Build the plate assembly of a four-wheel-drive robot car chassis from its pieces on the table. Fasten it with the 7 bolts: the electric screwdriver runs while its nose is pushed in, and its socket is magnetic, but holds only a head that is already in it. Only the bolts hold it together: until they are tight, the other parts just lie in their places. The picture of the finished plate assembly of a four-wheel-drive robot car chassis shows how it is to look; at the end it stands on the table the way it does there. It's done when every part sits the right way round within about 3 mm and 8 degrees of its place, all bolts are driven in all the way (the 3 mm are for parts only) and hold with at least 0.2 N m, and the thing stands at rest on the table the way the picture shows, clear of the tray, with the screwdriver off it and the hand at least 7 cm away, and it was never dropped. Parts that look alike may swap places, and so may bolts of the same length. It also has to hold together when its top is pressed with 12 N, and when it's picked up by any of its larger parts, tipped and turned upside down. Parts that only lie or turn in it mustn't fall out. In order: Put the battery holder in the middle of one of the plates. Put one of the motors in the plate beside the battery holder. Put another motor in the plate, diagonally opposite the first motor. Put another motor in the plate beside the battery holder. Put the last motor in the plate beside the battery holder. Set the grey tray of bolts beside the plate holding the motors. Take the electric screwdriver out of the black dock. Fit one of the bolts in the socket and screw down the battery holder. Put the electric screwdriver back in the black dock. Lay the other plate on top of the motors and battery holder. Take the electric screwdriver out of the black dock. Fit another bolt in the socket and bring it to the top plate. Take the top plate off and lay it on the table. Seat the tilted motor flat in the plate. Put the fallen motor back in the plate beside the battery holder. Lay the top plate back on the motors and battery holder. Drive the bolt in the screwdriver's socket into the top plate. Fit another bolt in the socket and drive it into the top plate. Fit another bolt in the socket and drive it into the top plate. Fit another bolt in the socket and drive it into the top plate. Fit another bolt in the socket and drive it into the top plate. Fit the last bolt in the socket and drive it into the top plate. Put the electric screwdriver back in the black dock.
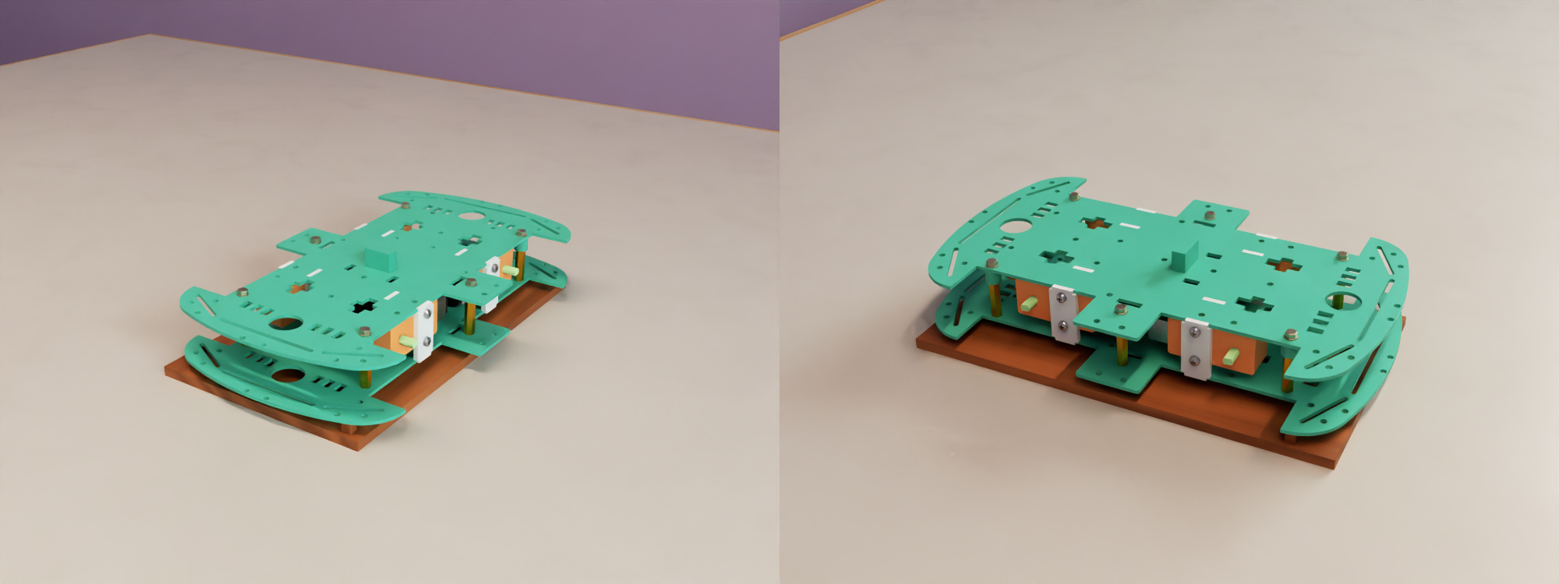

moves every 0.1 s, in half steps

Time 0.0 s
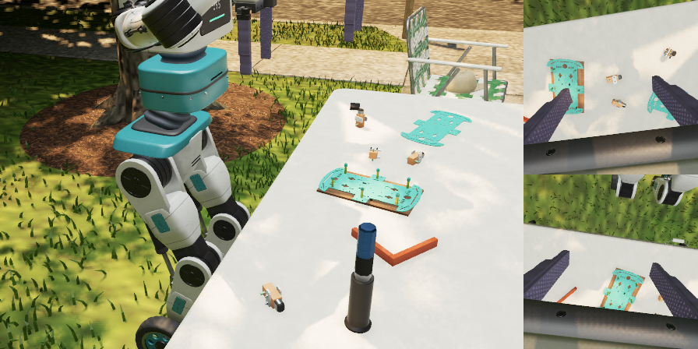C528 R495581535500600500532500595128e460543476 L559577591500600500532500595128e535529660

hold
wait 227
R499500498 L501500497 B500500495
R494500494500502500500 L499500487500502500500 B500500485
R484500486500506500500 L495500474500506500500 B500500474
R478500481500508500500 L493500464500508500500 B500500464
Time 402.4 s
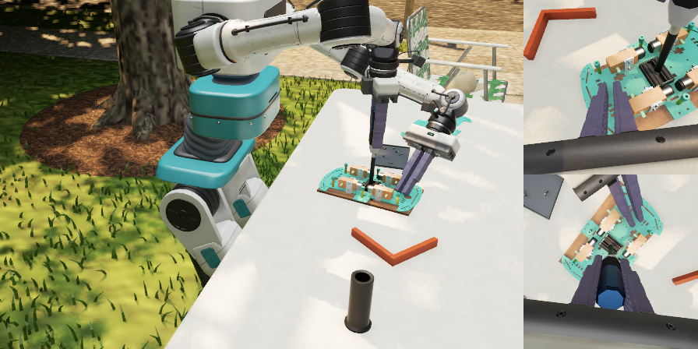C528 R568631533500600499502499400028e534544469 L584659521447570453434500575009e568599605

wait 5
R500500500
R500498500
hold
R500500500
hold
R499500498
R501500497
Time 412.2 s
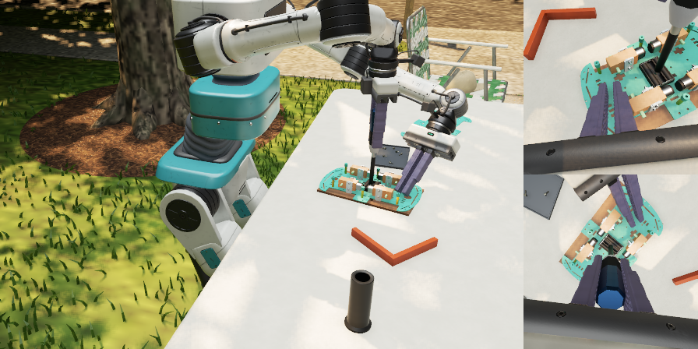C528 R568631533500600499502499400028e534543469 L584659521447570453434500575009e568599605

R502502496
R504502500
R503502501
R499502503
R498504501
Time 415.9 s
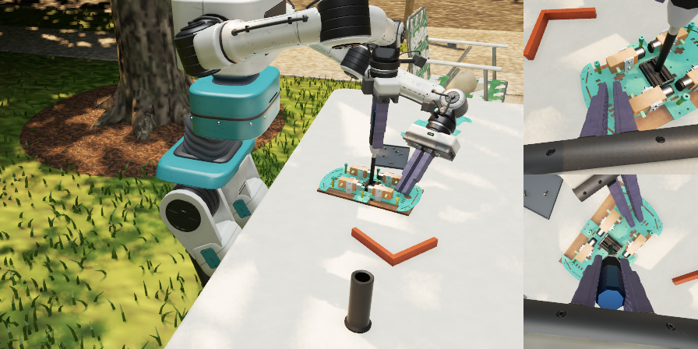C528 R568631533499600499502499400028e534543469 L584659521447570453434500575009e568599605

R499504503
hold
R500504500
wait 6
R500500500
R500498500
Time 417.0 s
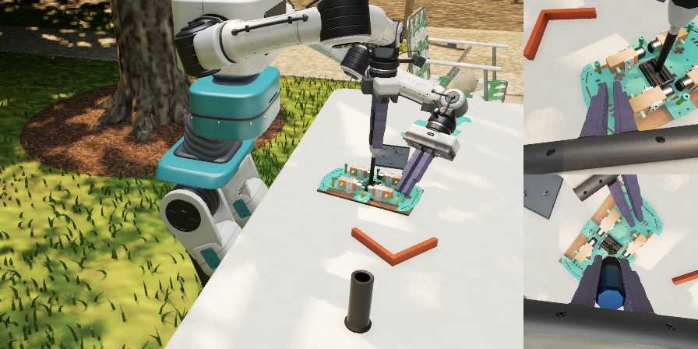C528 R568631533500600499502499400028e534543469 L584659521447570453434500575009e568599605

R501498502
R502500503
R501500502
R497500499
R500500496
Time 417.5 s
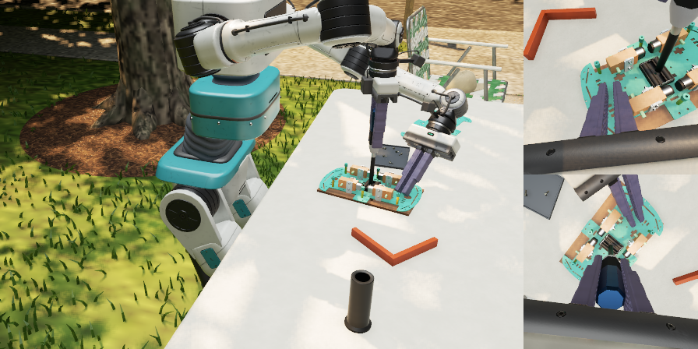C528 R568631533500600499502499400028e534543469 L584659521446570453434500575009e568599605

R503500493
R505500497
R504500502
R499500506
R496500505
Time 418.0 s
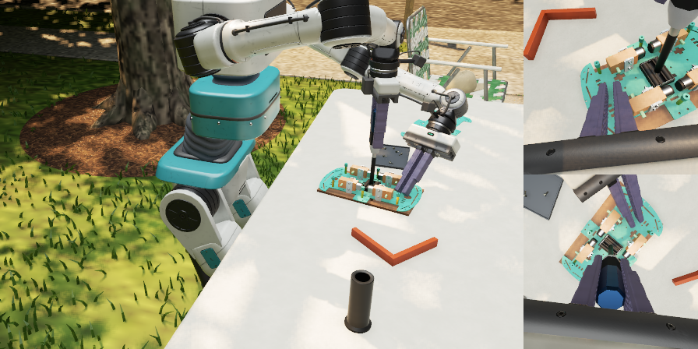C528 R568631533500600499502499400028e534543470 L584659521446570453434500575009e568599605

R494498499
R497500495
R502502496
R504502500
R502500503
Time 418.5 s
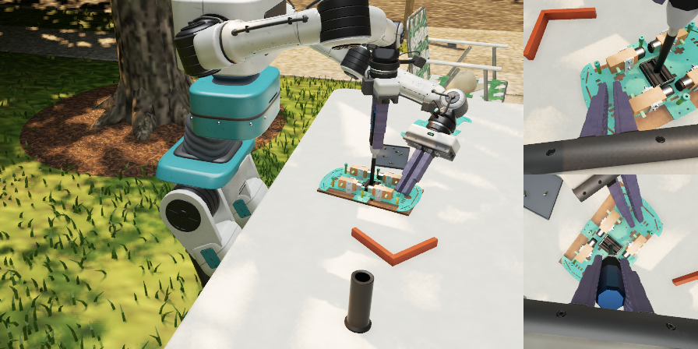C528 R569631532500600499502499400028e534544469 L584659521446570453434500575009e568599605

R499498506
R494498502
R493500497
R498500497
R502502499
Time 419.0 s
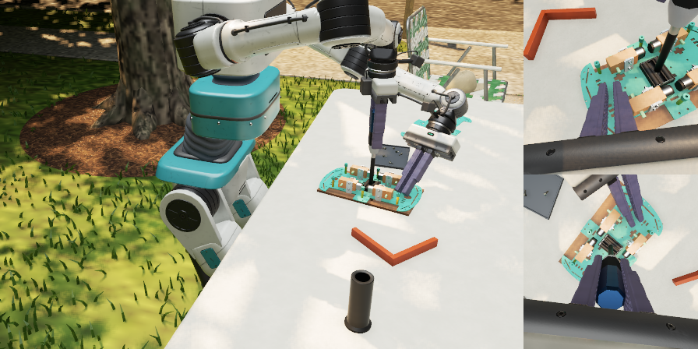C528 R568631533501600499502499400028e534543469 L584659521446570453434500575009e568599605

hold
hold
hold
hold
hold
hold
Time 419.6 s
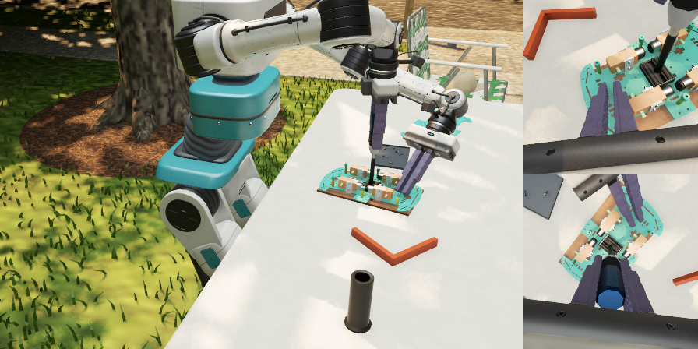C528 R568631533500600499502499400028e534543469 L584659521446570453434500575009e568599605

R500506500
R502510499
R502514499
R500518500
R500516500
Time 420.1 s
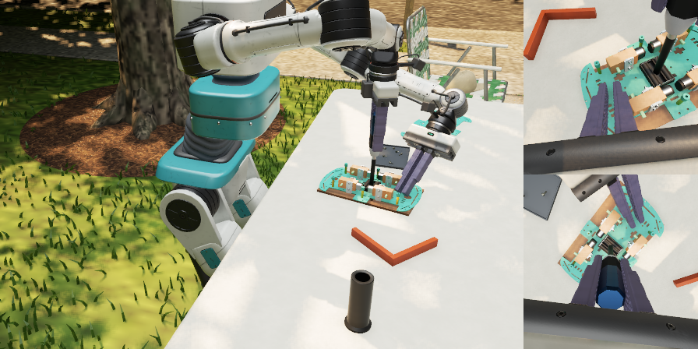C528 R568633533500600499502499400028e535544469 L584659521447570453434500575009e568599605

R500516500
hold
hold
hold
hold
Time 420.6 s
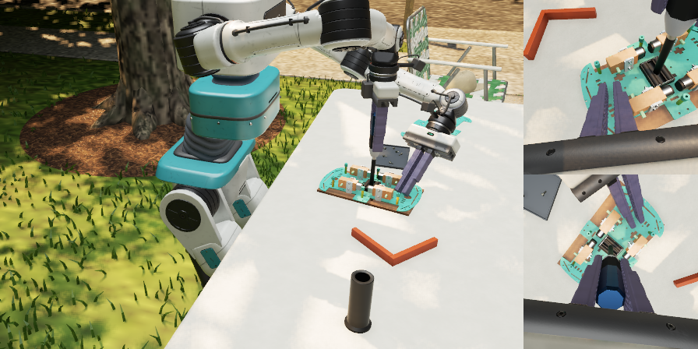C528 R569633533500600499502499400028e535545470 L584659521447570453434500575009e568599605

hold
hold
hold
hold
hold
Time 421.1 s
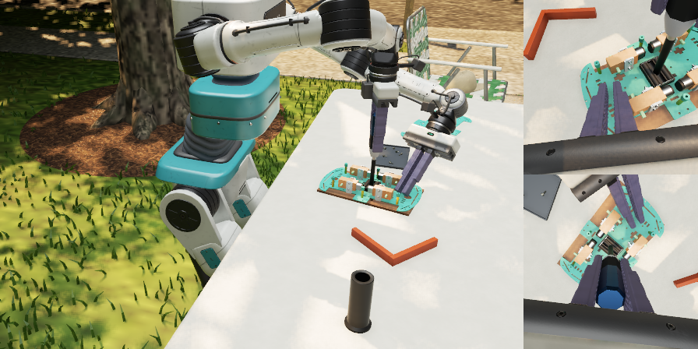C528 R569633533500600499502499400028e535545470 L584659521447570453434500575009e568599605

hold
hold
R500514500
R500516500
R499518498
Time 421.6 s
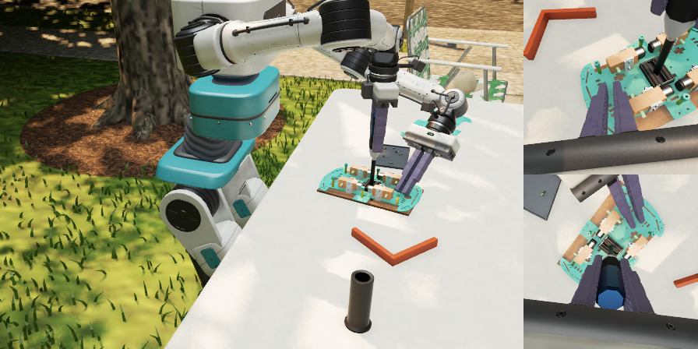C528 R569634533500600499502499400028e535545470 L584659521447570453434500575009e568599605

hold
hold
hold
hold
hold
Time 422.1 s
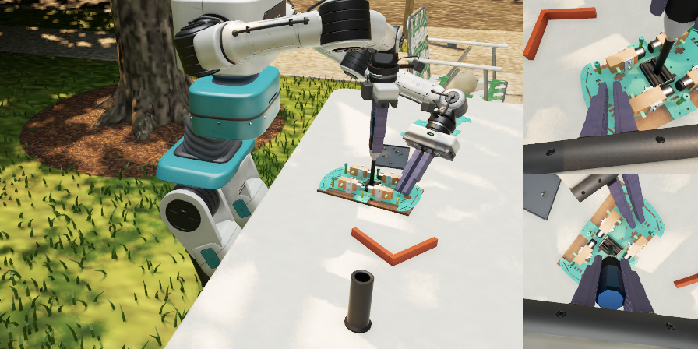C528 R569634533500600499502499400028e535545469 L584659521447570453434500575009e568599605

hold
hold
R500516500
hold
hold
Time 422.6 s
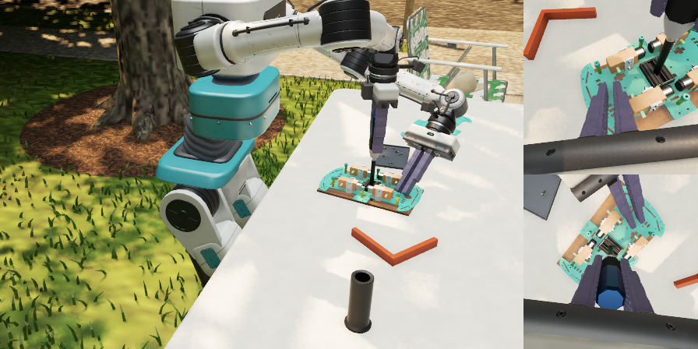C528 R569634533500600499503499400028e535545470 L584659521447570453434500575009e568599605

hold
hold
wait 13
R500512500
R499506498
R499498498
